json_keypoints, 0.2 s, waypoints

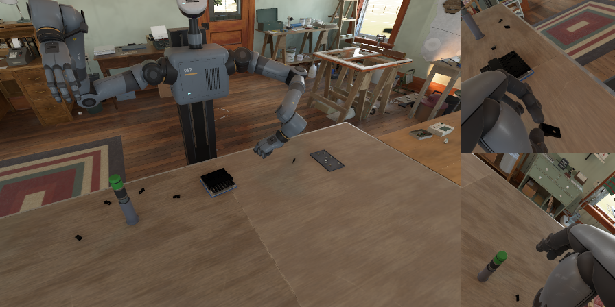R 375 -475 467, 0 0 -100, 100 0 0, 96, tips 17 -13 122, 29 106 123, 6 107 125, -18 107 121. L 452 171 75, -31 8 -95, 8 100 6, 0, tips 17 -34 107, 25 -56 110, 6 -45 63, -14 -43 56. Base. Camera 1181 -288 722, -74 30 -60, 38 92 -2
{"right": {"points": [375.4, -475.2, 587.4, 316.9, -475.3, 467.6, 432.9, -475.7, 467.1], "thumb": [16.8, -12.7, 122.0], "index": [29.1, 106.0, 123.5], "middle": [5.6, 106.9, 124.6], "ring": [-18.0, 106.8, 121.1]}, "left": {"points": [488.8, 162.0, 188.4, 452.4, 181.2, 75.2, 450.9, 161.3, 74.1], "thumb": [16.5, -34.1, 106.8], "index": [24.7, -56.1, 110.4], "middle": [5.6, -44.9, 63.1], "ring": [-13.6, -42.8, 56.1]}, "base": [0.0, 0.0, 0.000]}

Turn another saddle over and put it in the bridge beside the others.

{"right": {"points": [375.7, -475.3, 587.2, 317.2, -475.3, 467.5, 433.2, -475.8, 467.0], "thumb": [16.8, -12.6, 122.0], "index": [29.1, 105.9, 123.5]}, "left": {"points": [481.0, 153.0, 196.7, 462.9, 167.8, 78.6, 461.1, 147.4, 78.1], "thumb": [17.2, -39.4, 104.4], "index": [23.7, -50.1, 106.4], "ring": [-13.5, -42.9, 56.1]}, "base": [0.1, 0.0, 0.000]}
